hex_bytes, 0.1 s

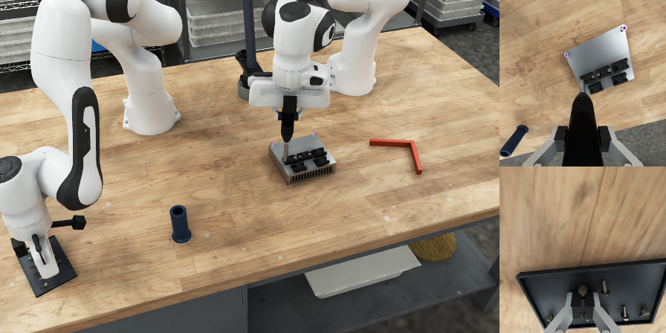R -481 902 665, 0 100 0, 51 0 -86, 3. L 99 713 967, 1 100 0, 100 -1 -4, 34. Camera 917, 0 68 74, 100 0 0

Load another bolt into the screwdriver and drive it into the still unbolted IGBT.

8027FE7C5800800800EDD7FF7FF804800800800FFF
